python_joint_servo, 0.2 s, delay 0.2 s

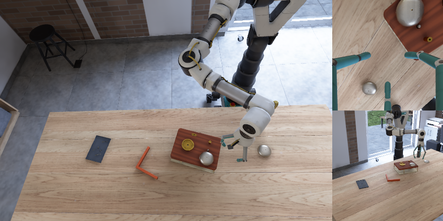R joints 67 38 -71 91 71 -94 -137, 633 -216 885, 1 -1 -100, -99 -11 0, 90, tips 0 -51 199, 45 26 199, -45 26 199. Torso joints 397. Base. Camera 936 -462 1808, -49 -9 -86, -2 100 -9
arm.servo_j([1.171, 0.668, -1.240, 1.592, 1.237, -1.639, -2.396])
arm.gripper.move(0.090)
arm.move_thumb(0.000, -0.051, 0.199)
arm.move_index(0.045, 0.026, 0.199)
arm.move_middle(-0.045, 0.026, 0.199)
torso.move(0.397)
base.move(0.000, 0.000, 0.000)

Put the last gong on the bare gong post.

arm.servo_j([1.166, 0.517, -1.337, 1.619, 1.204, -1.603, -2.543])
arm.gripper.move(0.091)
arm.move_thumb(0.000, -0.052, 0.199)
